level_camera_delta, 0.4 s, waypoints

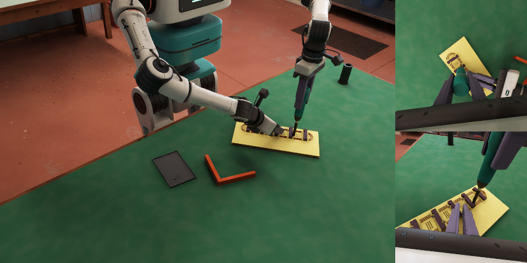R 311 813 1015, 64 64 44, 56 0 -83, 9. L 367 686 1007, 0 100 -1, -65 -1 -76, 35. Base. Camera 854, 1 63 78, 100 -1 0

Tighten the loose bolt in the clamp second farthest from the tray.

R499504500500500501501 L498502501500500500490
